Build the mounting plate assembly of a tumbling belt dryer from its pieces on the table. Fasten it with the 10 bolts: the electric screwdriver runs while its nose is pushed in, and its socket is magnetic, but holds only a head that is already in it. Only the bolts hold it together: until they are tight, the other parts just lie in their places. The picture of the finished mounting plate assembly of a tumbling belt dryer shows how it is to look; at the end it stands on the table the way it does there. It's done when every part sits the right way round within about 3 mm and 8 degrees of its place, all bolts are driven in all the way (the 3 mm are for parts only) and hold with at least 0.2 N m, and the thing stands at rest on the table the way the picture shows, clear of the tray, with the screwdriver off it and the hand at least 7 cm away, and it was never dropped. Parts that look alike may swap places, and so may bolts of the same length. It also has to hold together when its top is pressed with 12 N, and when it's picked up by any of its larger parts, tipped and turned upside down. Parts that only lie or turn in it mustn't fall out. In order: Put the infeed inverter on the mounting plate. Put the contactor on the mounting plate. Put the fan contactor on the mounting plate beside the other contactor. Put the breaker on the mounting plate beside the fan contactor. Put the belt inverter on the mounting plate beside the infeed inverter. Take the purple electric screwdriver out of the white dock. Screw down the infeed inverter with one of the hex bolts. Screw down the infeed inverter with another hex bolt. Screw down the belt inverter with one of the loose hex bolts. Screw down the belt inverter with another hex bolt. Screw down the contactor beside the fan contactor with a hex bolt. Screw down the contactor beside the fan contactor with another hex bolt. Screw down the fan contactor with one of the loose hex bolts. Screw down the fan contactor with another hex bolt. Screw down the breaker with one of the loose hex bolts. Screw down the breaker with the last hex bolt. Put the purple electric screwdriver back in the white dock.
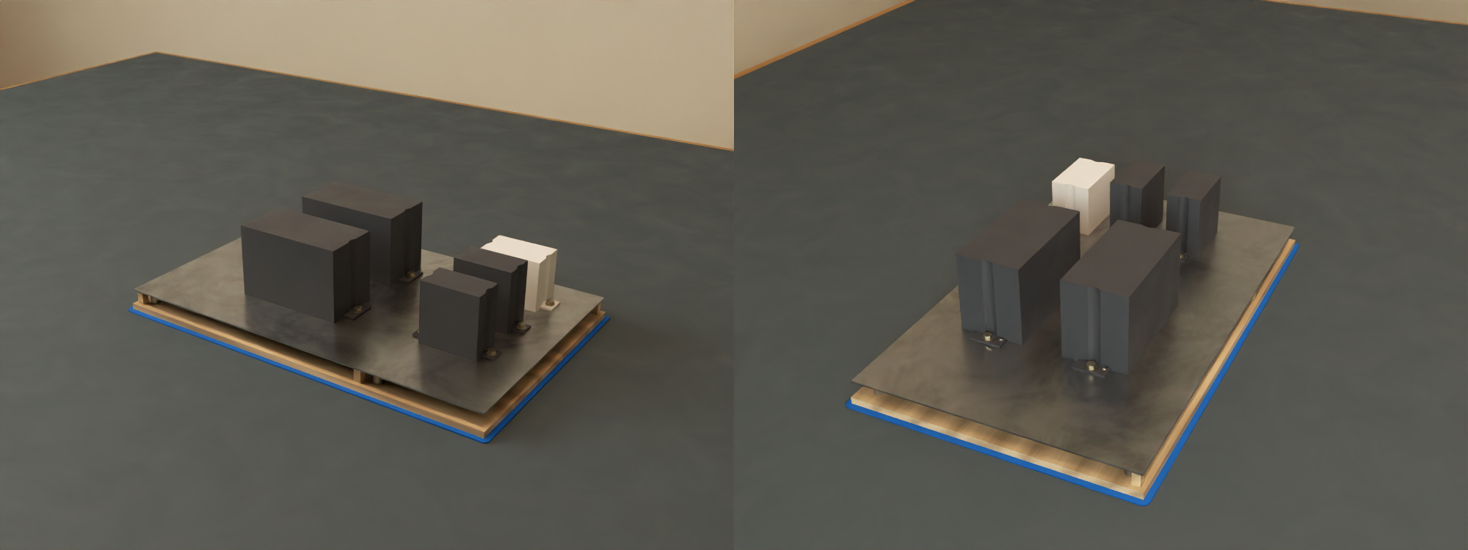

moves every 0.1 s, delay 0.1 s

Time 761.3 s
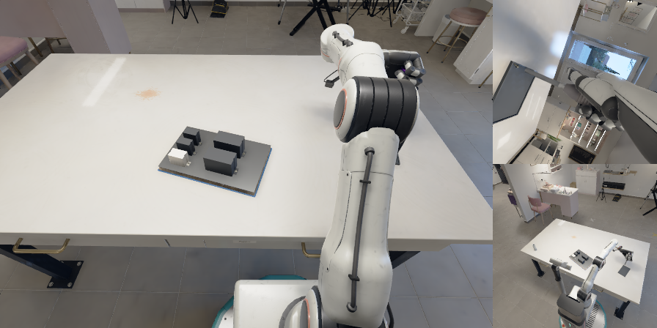C551 R626607394547539421584507553000t592635613i531545596m508545581r484545571l459560563e552557325 E500550

R528512480520495521500
R526518482520495522500
R524522484520495521500
R522526487520495520500
R519529490520495519500
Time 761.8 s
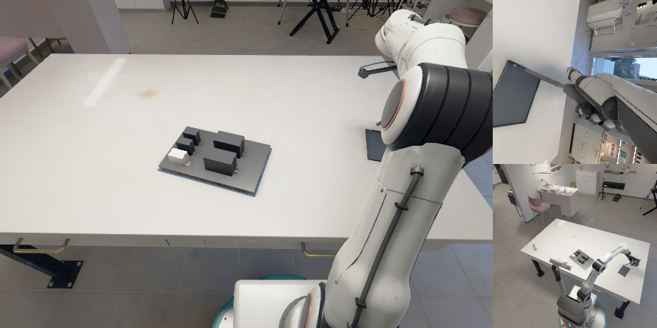C550 R639618386531574441574520564000t592635613i531546596m508545581r484545571l459560563e559544305 E500550

R516531492519496518500
R514530494518496517500
R512531496517496516500
R510530498515497515500
R508527499513498512500
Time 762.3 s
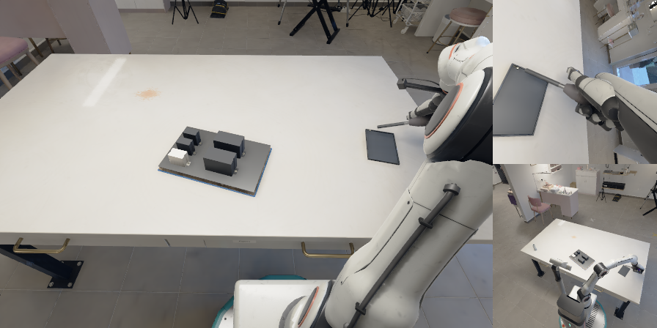C550 R646636384507594467562522575000t592635613i531546596m508545581r484545571l459560563e566541296 E500550

R506521499511498509500
R502514499507499506500
R499508500
R497504501
R498500500502500500500
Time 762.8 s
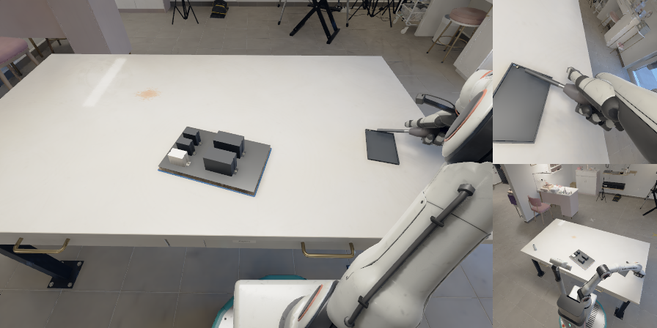C550 R648647385493598480556521580000t592635613i531546596m508545581r484545571l459560563e572543296 E500550

hold
hold
hold
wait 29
R498500500
R497502500
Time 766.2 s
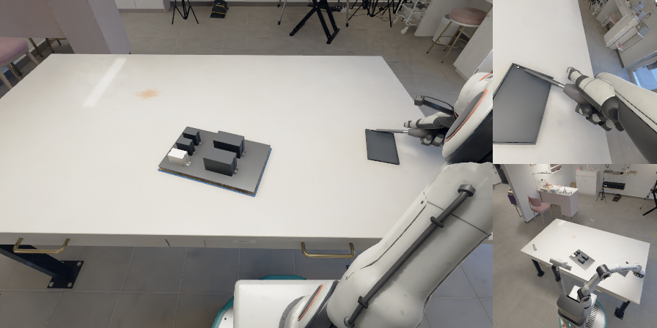C550 R647648385493598481556519580000t592635613i531546596m508545581r484545571l459560563e572543296 E500550

R496503501
R497502502
R497502503
R497502503
R497502503
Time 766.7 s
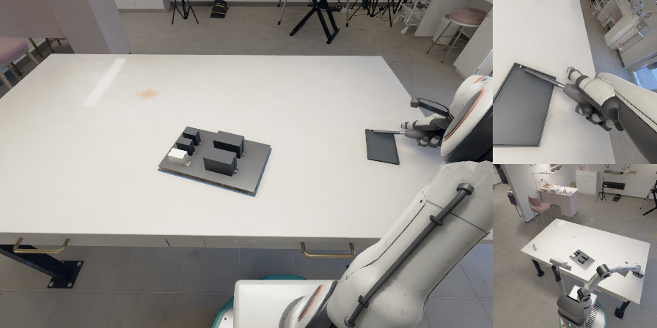C550 R646650386493598481556520580000t592635613i531545596m508545581r484545571l459560563e572543297 E500550

R497503502
R497502500
R497502500
hold
hold
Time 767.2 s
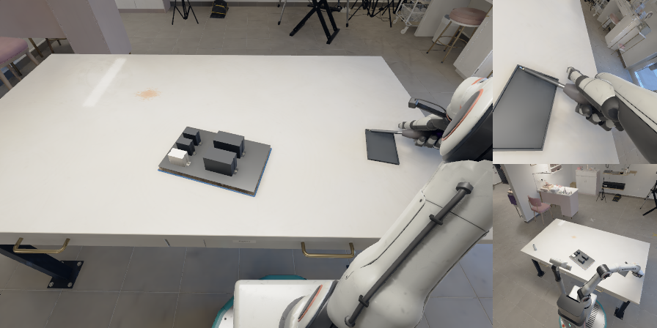C550 R645651388492598482556519581000t593635613i531545596m508545581r483545571l459560563e572544297 E500550

R499500499
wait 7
R499499500
R497499500
R497499497
R498500494
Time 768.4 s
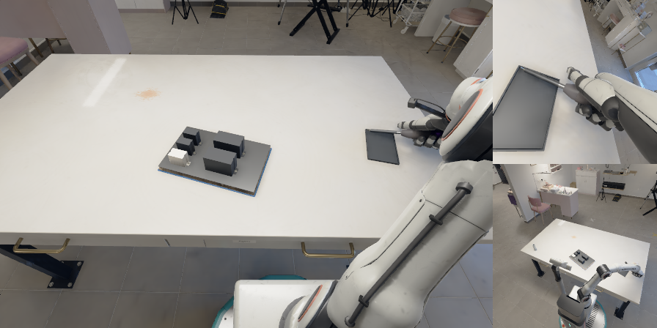C550 R644651388492598483556519581000t592635613i531545596m508545581r483545571l459560563e572543297 E500550

R499500495
R499500498
R498500500
R498501500
R498501500
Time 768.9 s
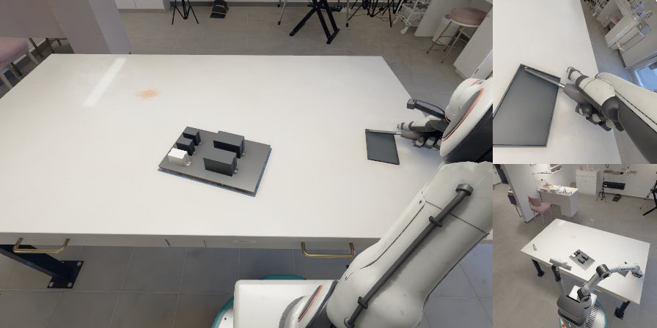C550 R643651387491598483556519581000t593635613i531545596m508545581r483545571l459560563e571543296 E500550

R499501501
R499501502
R499501502
R498501502
R498501503
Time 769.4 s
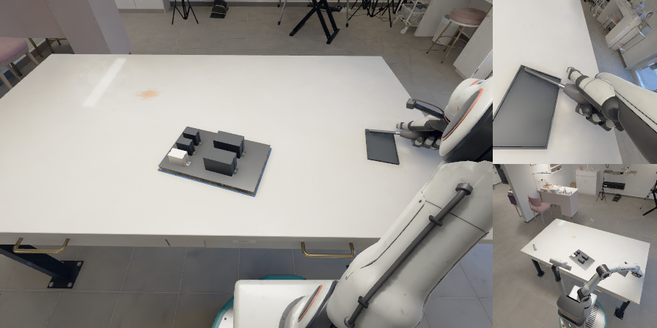C550 R643652387491598483556519581000t593635613i531545596m508545581r483545571l459560563e572543297 E500550

R498501503
hold
R498501501
Rr500502497
hold
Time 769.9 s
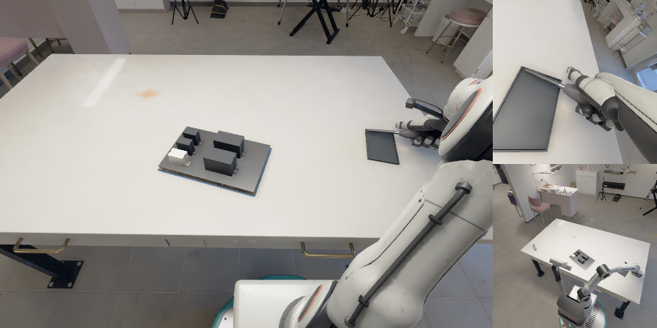C550 R643652389491598483555519581000t593635613i531545596m508545580r483545571l459560563e572543297 E500550

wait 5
R499498499
R499496498
R500492497
R502488496
R506488493
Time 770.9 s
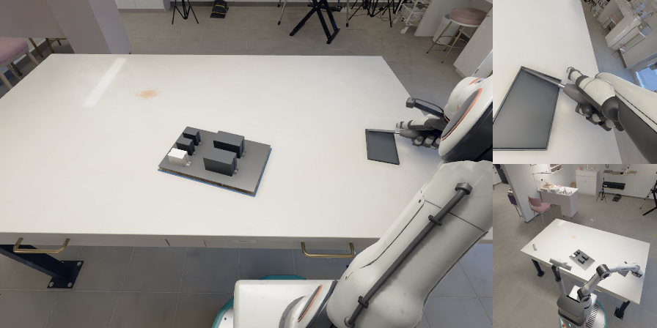C550 R643650387492598482556519581000t592635613i531545596m508545581r484545571l459560563e571543296 E500550

R510491490
R509496490
R506497493
R503498496
hold
